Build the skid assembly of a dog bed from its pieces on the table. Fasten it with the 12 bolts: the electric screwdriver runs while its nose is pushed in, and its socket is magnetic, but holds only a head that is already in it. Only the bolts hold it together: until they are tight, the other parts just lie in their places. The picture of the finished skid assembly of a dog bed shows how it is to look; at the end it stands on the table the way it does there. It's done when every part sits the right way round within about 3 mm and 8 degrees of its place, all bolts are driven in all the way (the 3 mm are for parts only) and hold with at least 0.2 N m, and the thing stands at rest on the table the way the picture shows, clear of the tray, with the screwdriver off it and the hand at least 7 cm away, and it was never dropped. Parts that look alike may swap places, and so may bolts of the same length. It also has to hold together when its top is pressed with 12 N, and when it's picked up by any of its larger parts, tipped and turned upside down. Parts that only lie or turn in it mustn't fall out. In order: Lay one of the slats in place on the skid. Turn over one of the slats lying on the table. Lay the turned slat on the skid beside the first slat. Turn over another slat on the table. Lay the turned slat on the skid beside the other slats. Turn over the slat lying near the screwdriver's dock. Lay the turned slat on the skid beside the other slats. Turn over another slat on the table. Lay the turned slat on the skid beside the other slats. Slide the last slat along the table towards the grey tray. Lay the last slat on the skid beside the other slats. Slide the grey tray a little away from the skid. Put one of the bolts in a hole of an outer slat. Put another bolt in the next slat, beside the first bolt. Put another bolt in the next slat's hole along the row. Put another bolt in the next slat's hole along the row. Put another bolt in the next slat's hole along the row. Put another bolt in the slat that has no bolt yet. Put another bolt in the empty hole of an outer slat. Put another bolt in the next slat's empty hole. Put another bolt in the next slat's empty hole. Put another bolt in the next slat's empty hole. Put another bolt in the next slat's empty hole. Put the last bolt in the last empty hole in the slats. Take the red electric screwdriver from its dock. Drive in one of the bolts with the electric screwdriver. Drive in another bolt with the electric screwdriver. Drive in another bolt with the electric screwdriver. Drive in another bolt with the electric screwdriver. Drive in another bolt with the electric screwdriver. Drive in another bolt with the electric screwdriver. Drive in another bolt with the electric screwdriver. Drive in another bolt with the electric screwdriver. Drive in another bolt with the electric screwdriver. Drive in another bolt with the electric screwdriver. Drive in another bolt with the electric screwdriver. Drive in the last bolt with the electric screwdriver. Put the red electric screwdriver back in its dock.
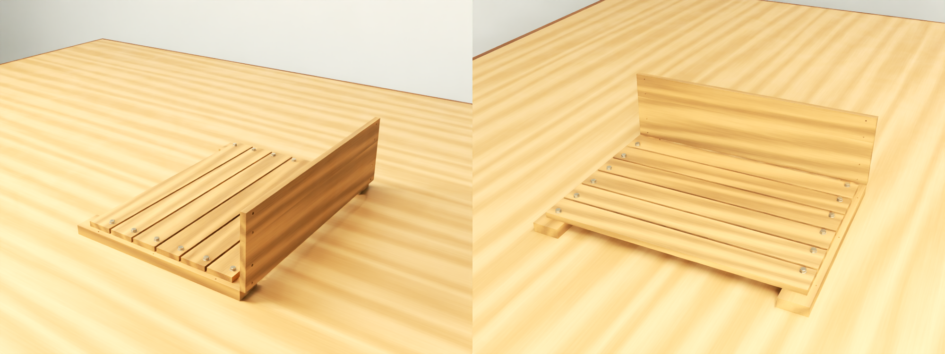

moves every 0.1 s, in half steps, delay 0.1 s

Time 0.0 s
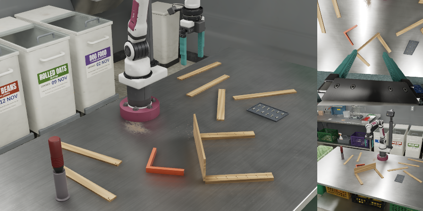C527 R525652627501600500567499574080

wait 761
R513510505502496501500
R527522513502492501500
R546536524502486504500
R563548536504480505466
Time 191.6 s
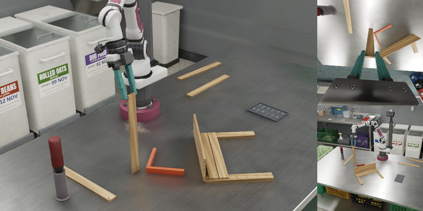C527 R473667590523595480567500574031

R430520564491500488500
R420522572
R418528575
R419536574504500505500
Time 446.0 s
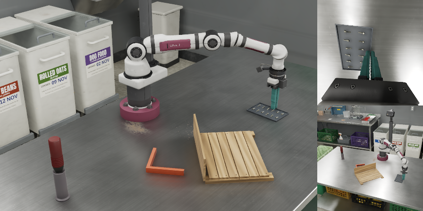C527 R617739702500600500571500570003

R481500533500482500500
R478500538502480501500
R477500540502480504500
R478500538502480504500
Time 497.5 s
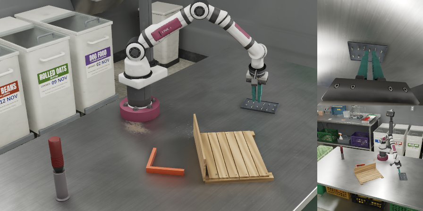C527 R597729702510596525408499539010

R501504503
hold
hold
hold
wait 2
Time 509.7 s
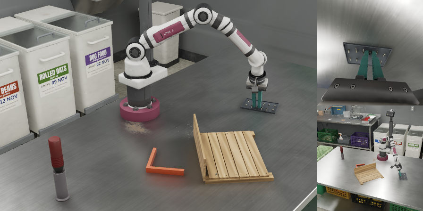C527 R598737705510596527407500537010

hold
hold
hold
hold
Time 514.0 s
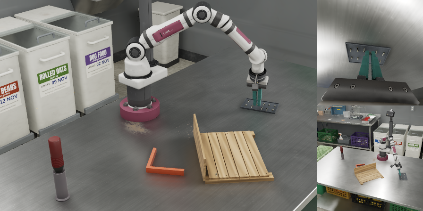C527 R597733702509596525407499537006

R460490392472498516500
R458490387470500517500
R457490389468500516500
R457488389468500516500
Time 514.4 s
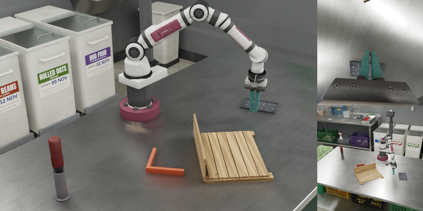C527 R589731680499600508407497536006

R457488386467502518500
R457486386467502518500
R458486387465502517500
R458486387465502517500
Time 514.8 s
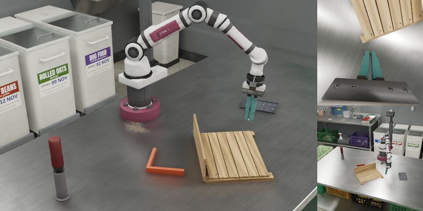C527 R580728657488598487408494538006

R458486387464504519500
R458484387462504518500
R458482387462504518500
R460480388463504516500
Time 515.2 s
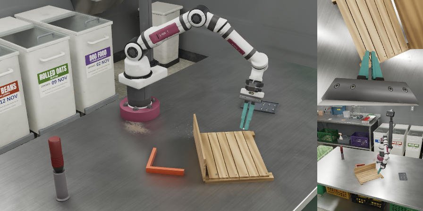C527 R571726634476590464410492542006

R458480387462506515500
R460480388462506515500
R461480390462504515500
R461480390460504514500
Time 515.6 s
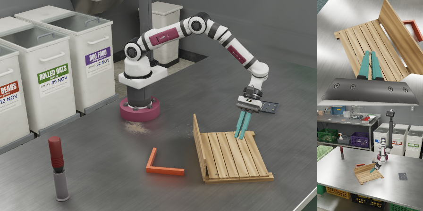C527 R564722613466578447412494547006

R462484393460504514500
R463500399463504513500
R466520410465504513500
R472538431474502509500
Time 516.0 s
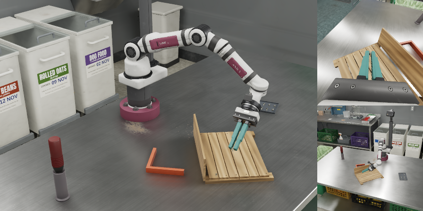C527 R556719590457558431414498552006

R480550454485500506500
R488546473
R491534483
R495518493
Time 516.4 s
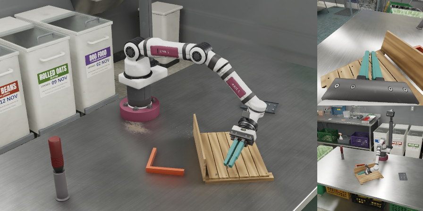C527 R550728577452544424416500554006

hold
R500502500
hold
hold
hold
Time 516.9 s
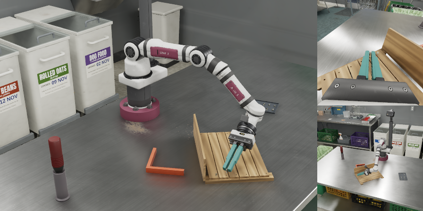C527 R549730576453544424415501553006

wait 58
R498504499501500498500
R497508501504500498500
R497508501504500498500
R499508502
R500508500
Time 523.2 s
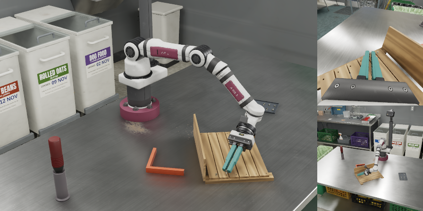C527 R549731576453546425415501553006

R500506500
R500506500
R500506500
R500506500
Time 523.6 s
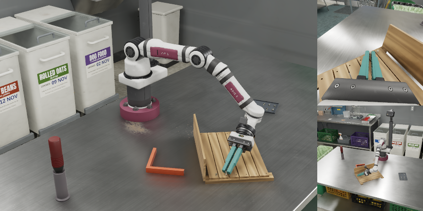C527 R549733576453546425415501553006

R500504500
hold
R500502500
hold
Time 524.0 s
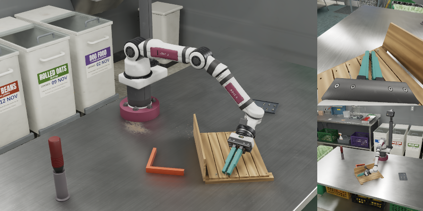C527 R549734576453546425415501553006

hold
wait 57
R500500500500500500514
R500500500500500500504
R501496503
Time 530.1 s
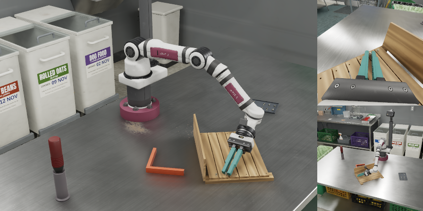C527 R549734576453546425415501553016

R506480510
R516470525504500498500
R531478554515500494500
R542490579523498492500
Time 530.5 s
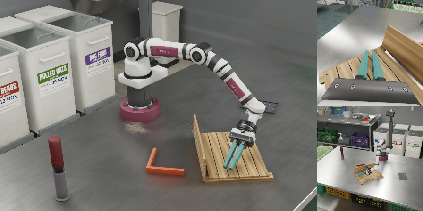C527 R551730580454549426415501553010

R547498596528498491500
R548502601529498489500
R547504603530498487500
R547504605531498486500
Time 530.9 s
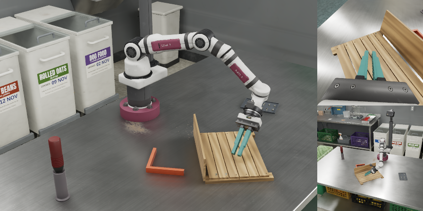C527 R561729600460565435414497551010

R548504606531498486500
R549502604531498486500
R548502606532498484500
R550502606532498484500
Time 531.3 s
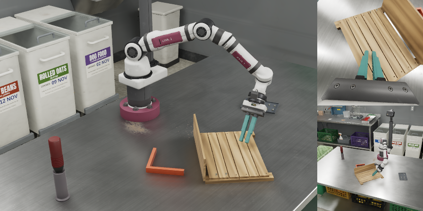C527 R571730622468581450413496548010

R550502606532498484500
R548502606532498484500
R548500606532498484500
R550500606532498484500
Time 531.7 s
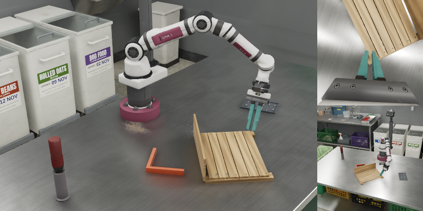C527 R581730644479592468411496546010

R551500605530498483500
R550500606530498483500
R552500607533498482500
R552498607533498482500
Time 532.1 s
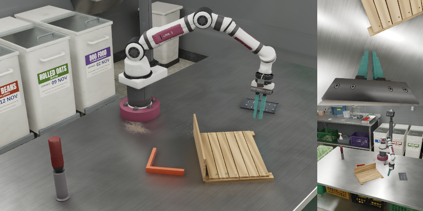C527 R592730666491599487410497544010

R552496607530498483500
R552496607530500483500
R552496607530500483500
R549494604530500483500
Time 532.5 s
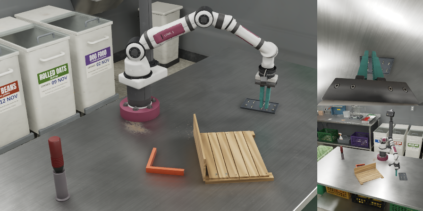C527 R603729689502600508410499543010

R543498594528500484500
R537506576523500488500
R522518547514500492500
R509524521
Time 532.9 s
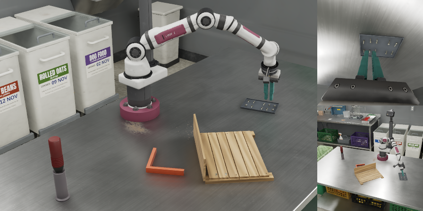C527 R611729706511596524409500542010

R503516506
hold
hold
hold
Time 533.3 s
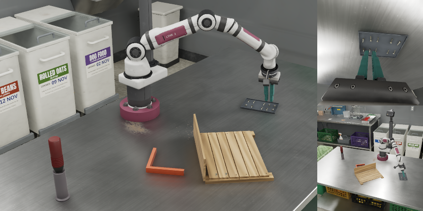C527 R611731708512596526409500542010

hold
hold
hold
hold
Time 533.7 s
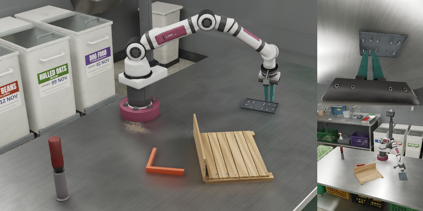C527 R611731708512596526409500543010

hold
hold
hold
hold
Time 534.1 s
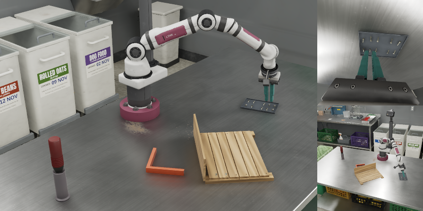C527 R611731708512596526409500542010

hold
hold
hold
hold
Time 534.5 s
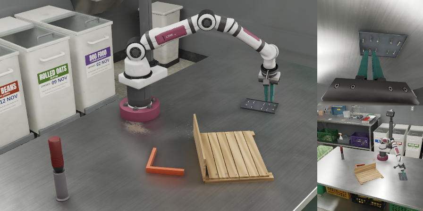C527 R611731708512596526409500542010

hold
hold
hold
hold
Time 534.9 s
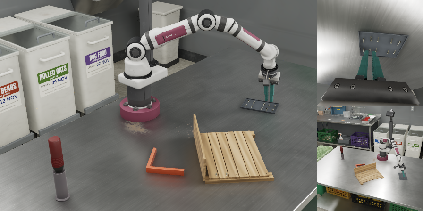C527 R611731708512596526409500542010

hold
hold
hold
hold
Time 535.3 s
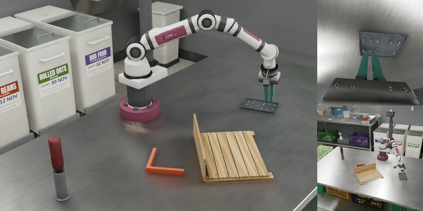C527 R611731708512596526409500542010

hold
hold
hold
hold
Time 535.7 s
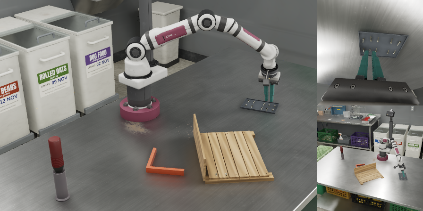C527 R611731708512596526409500542010

hold
hold
hold
hold
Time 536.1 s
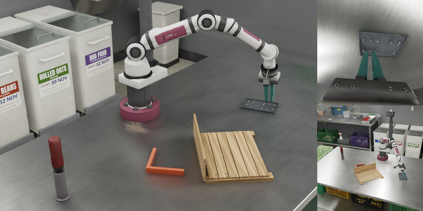C527 R611731708512596526409500542010

hold
hold
hold
hold
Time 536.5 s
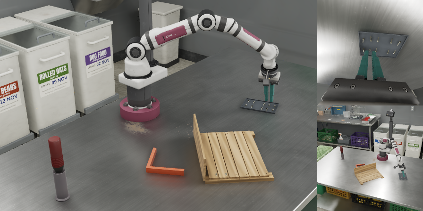C527 R611731708512596526409500542010

hold
hold
hold
hold
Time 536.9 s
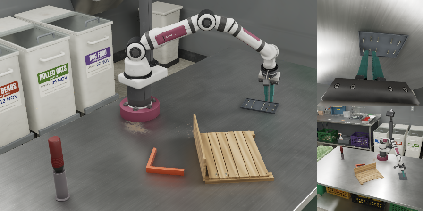C527 R611731708512596526409500542010

hold
hold
hold
hold
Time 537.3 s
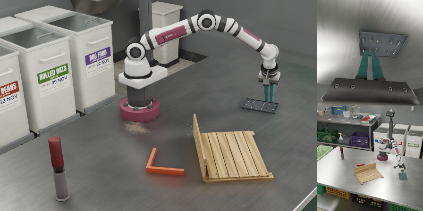C527 R611731708512596526409500542010

hold
hold
hold
hold
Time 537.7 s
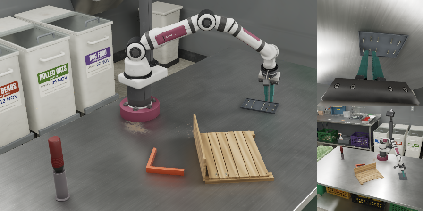C527 R611731708512596526409500542010

hold
hold
hold
hold
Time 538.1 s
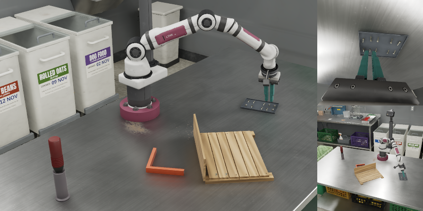C527 R611731708512596526409500542010

hold
hold
hold
hold
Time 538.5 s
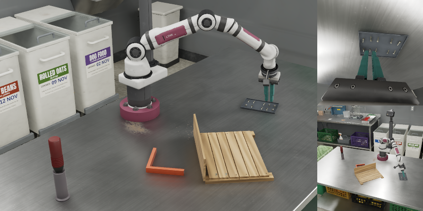C527 R611731708512596526409500542010

hold
hold
hold
hold
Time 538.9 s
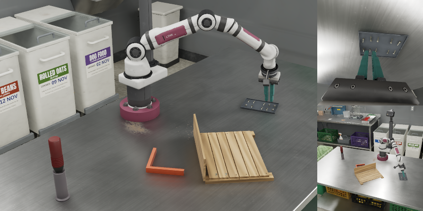C527 R611731708512596526409500542010

hold
hold
hold
hold
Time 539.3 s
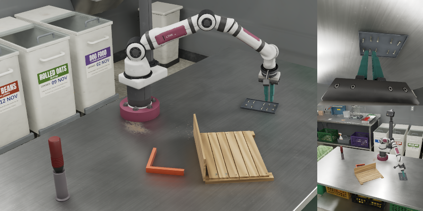C527 R611731708512596526409500542010

hold
hold
hold
hold
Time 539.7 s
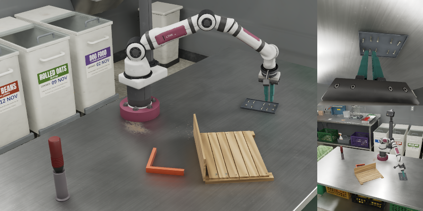C527 R611731708512596526409500542010

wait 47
R500504500
R501510503
R502516505500498500500
R503520506
R503522506500498500500
